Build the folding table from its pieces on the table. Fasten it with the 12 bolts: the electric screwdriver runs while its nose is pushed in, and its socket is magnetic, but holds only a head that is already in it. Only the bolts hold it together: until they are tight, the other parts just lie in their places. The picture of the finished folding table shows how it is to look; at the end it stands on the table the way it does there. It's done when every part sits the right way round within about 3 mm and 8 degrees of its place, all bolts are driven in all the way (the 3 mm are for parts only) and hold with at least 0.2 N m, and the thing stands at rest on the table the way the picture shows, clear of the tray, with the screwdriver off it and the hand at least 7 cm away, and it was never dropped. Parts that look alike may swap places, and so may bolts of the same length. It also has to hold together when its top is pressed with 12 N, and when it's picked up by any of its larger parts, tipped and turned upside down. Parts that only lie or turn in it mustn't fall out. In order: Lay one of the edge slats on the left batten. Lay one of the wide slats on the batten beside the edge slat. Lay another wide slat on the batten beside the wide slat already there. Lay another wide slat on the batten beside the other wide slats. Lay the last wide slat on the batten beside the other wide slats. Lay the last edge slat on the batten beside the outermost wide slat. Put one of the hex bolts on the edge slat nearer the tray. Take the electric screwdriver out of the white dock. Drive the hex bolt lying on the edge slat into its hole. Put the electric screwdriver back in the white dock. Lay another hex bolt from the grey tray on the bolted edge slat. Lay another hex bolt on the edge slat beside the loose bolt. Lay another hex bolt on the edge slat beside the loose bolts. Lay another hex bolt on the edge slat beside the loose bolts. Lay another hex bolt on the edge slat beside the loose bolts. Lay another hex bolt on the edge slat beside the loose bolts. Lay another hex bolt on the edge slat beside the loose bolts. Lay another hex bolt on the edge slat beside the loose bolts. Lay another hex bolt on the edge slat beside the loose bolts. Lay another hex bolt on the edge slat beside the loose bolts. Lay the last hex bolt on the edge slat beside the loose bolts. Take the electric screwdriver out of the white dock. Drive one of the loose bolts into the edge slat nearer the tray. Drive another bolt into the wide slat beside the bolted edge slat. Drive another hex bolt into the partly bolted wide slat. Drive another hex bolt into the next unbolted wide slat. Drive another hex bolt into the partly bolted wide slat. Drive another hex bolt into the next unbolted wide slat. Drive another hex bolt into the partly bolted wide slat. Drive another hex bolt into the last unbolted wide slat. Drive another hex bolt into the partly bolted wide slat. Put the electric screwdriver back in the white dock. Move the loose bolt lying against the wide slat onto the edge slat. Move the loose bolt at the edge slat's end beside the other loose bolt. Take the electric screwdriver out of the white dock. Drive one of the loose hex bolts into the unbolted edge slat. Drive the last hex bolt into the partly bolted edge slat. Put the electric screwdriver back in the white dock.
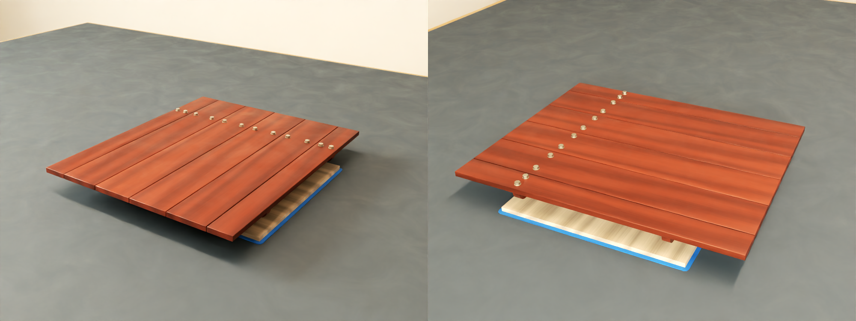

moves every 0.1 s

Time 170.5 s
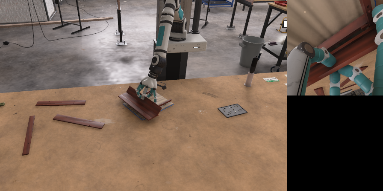C534 R497704535461587469432450446006t500489633i589471645m507509632r494508633l404469643e542573619

Rm500501500r499502500
Rm500499500
Rt500497500m501502500r498502500l497499498
Rr498502500
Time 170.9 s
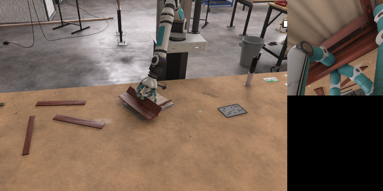C534 R497704535461587469432450446010t500486634i591471644m507510632r492511633l405469643e542573619

hold
Rt500500499
Rt500497499i509497495m502503500r498503500l494498496
Ri514495491m503503500l489497492
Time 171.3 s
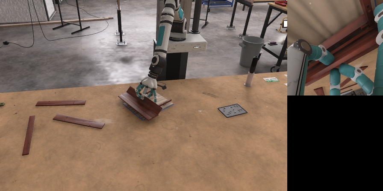C534 R497704535461587469432450446015t500484633i593470643m509512632r491513633l404468642e542573619

Ri514495491l491498494
Ri512496491m501501501l489497491
R499499500t500497500i508497493m502503501r498503500
Rt500496499i505498495m502504500r497504499
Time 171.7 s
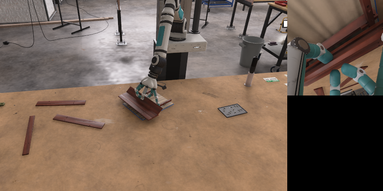C534 R496704535461587469432450446022t500481633i609464632m511515633r489515633l392465633e542573619

Rr498503500l496498496
Rt500499500l497499497
Ri501500499
Rm501501500
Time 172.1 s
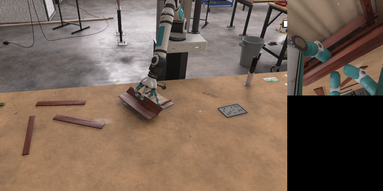C534 R496704535461587469432450446028t500477633i612463630m513518632r487518633l388463629e542573619

Rt500496500m503503500r497503500
hold
Rr498503500
Rt500500499m500501500r500501500
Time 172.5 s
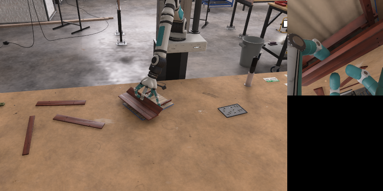C534 R496704535461587469432450446036t500474633i612463629m515521632r485521633l387463629e542573619

Rt500498500m502503500r498503500
R499499501t500496500m503504500r497504500
Rt500496500
hold
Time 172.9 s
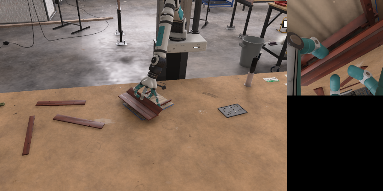C534 R496704535461587469432450446044t500470633i612463629m518524632r482524633l387463629e542574619

hold
hold
R501502501
R503506502t500499500m501501500r499501500
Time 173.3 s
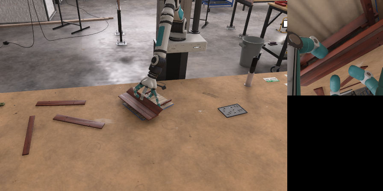C534 R496704535461587469432450446045t500469633i612463629m518525633r482525633l387463629e542574619

R503507503t500495504m503504504r497504504
R502506503t500492508m505507508r495507508
Rt500492510m505508511r496506509
R500499501r496505507
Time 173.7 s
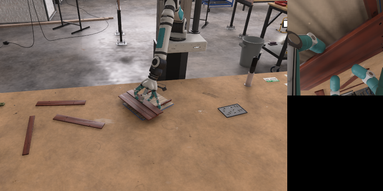C534 R497707535461587469432450446062t500461641i612463629m523532641r477531640l387463629e542575617

R503497503
R507498507
R510499509
R511498509t500499500
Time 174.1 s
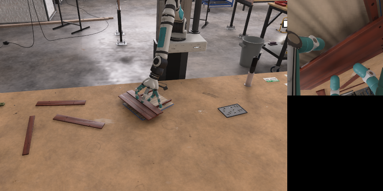C534 R499707537461587469432450446067t500460644i612463629m524534644r475534644l387463629e543573619

R509493507t500498500
R505487505
R503483504
R502482502
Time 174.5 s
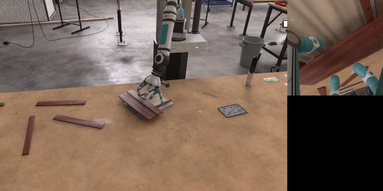C534 R502702540461587469432450446068t500458644i612463629m524534644r475534644l387463629e545569622

R503484501502500497500
R503486501505500494500
R503487502507500491500
R505487503508500489500
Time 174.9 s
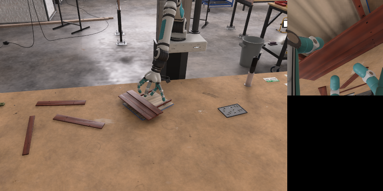C534 R504696540468591474429459443068t500458644i612463629m524534644r475534644l387463629e545567625

R507487503510500488500
R508487504511500486500
R508487504511500485500
R507487503511500486500
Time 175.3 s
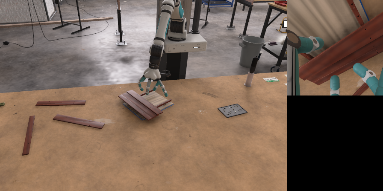C534 R507691541486598488423482439068t500458644i612463629m524534644r475534644l387463629e543567625

R506489503510500488500
R504492503507500491500
R502494502504500494500
R501496501
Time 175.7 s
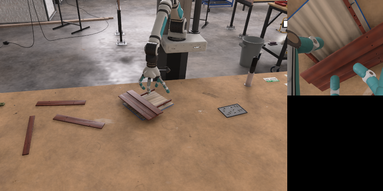C534 R510688542500600499422499438068t500458644i612463629m524534644r475534644l387463629e541570623

hold
hold
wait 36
R499501501
R495506498
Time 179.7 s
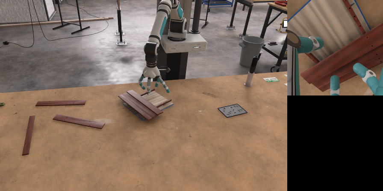C534 R510688542500600499422500438068t500458644i612463629m524534644r475534644l387463629e541570623

R488514494
R481524489
R476530486
R478529488500500500500
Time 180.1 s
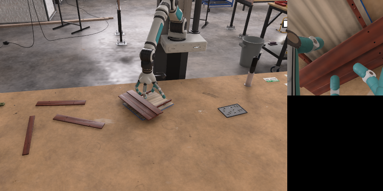C534 R502697538500600500422500438068t500458644i612463629m524534644r475534644l387463629e536579617

R485523492
R493517497
R500513501
R504506503
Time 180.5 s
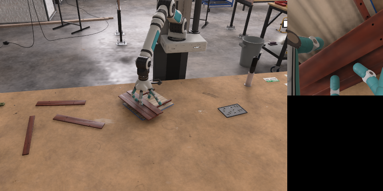C534 R498706536501600500422500438068t500458644i612463629m524534644r475534644l387463629e533585613

R507502505
R507499506
R507499507
R506499506
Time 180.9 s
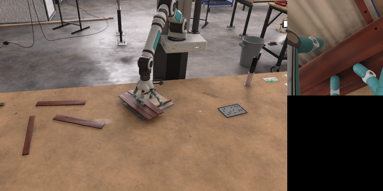C534 R501706538500600499422500438068t500458644i612463629m524534645r475534644l387463629e534583614

R505498505
R501497502
R499496500
R498498499498500503500
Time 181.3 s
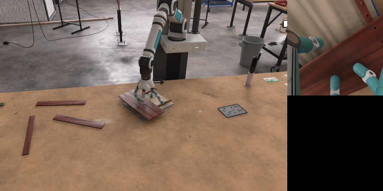C534 R502706538500600499422500438068t500458644i612463629m524534645r475534644l387463629e534582614

R498500499495500506500
R499502499494500508500
R499502499494500508500
R498502499495500505500
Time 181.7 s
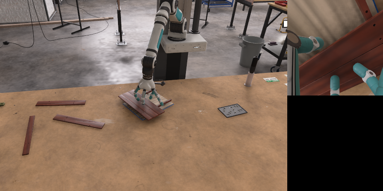C534 R501707537490599492422487438068t500458644i612463629m524534645r475534644l387463629e537580615

R497500498
R496499499499500501500
R496499499
R497499499
